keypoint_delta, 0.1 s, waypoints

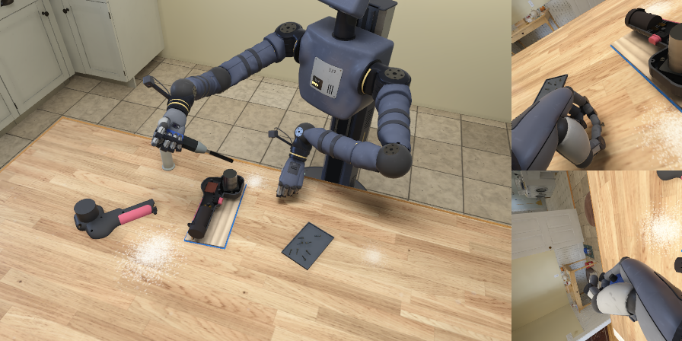R -223 649 753, 26 -31 -92, -54 74 -40, 0, tips 36 65 102, 20 38 69, 5 37 69, -9 33 68, -22 30 67. L 86 997 900, -20 98 2, 24 3 97, 0, tips 18 -39 106, 20 -51 108, 7 -44 64, -10 -43 57, -22 -41 52. Base. Camera 1016, 0 70 71, 100 0 0

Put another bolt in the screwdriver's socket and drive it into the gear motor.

R501498501500501499500502500t498510493i500507484m500507483r500507479l501509478 L501500501498500499499500499t502487492i503513490m500500499r500500500l500499500 B500500500
